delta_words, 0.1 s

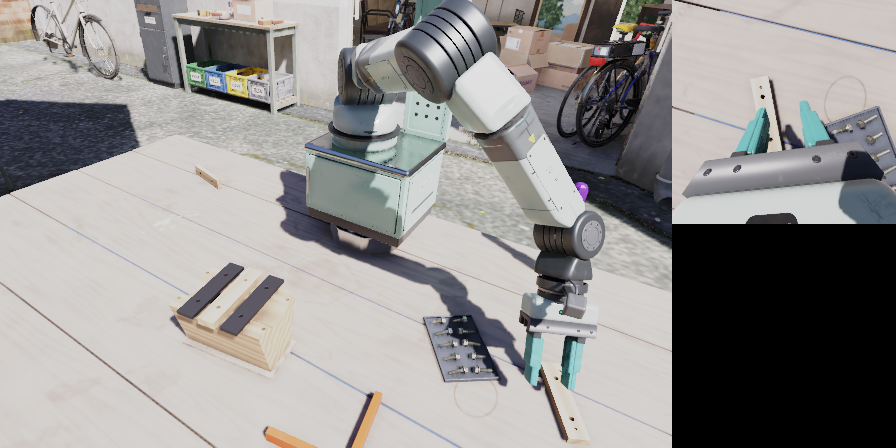R 341 541 431, -7 88 -47, -99 -1 13, 44. Camera 596, 1 53 85, 100 -2 0

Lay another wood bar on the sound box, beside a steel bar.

R right 27 down 12 near 5 tipnear 1 ccw 1
